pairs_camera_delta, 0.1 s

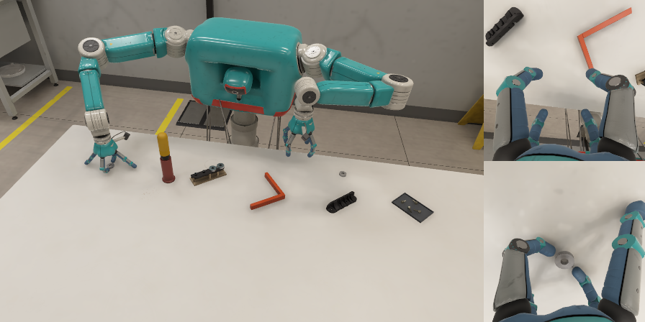R -505 21 1342, -2 77 64, -10 64 -76, 38, tips 0 -26 112, 96 0 108, 0 26 111, -93 0 111. L 191 -47 1189, -2 76 65, -72 44 -54, 86, tips 0 50 123, 50 0 123, 0 -49 123, -50 0 123. Base. Camera 1649, 2 -77 -64

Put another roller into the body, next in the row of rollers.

R: position x=+0 y=-1 z=+0 rotation rx=-0.1 ry=+0.1 rz=+0.0 grip=-10 thumb thumb_x=+0 thumb_y=+5 thumb_z=+0 index index_x=+0 index_y=+0 index_z=+0 middle middle_x=+0 middle_y=-5 middle_z=+0 ring ring_x=-3 ring_y=+0 ring_z=-3 | L: position x=+0 y=+0 z=+0 grip=+1 thumb thumb_x=+0 thumb_y=+0 thumb_z=+0 index index_x=+0 index_y=+0 index_z=+0 middle middle_x=+0 middle_y=+0 middle_z=+0 ring ring_x=-1 ring_y=+0 ring_z=+0
